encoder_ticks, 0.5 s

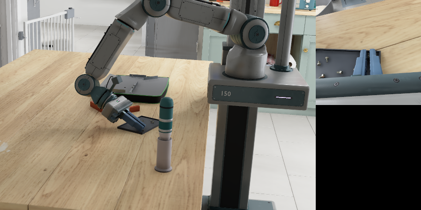R joints 65 69 2 79 35 85 22, 375 -340 18, 25 84 -48, 96 -29 1, 6. Torso joints 506. Base. Camera 1964 -151 581, -95 -8 -29, -10 99 4
2792,2828,2075,2945,2446,3021,2301,6,506,0,0,2048

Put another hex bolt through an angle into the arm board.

2792,2817,2074,2953,2447,3022,2303,0,506,0,0,2048
